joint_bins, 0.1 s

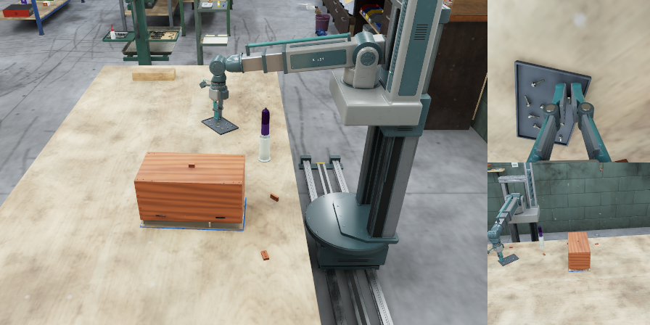R joints 7 81 66 66 3 -80 -149, 638 -60 19, 4 4 -100, -62 -78 -6, 6. Torso joints 605. Base. Camera 527 1667 899, 0 -84 -55, -100 0 0

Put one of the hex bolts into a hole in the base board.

124 130 127 127 124 127 131 0 128 128 128 128
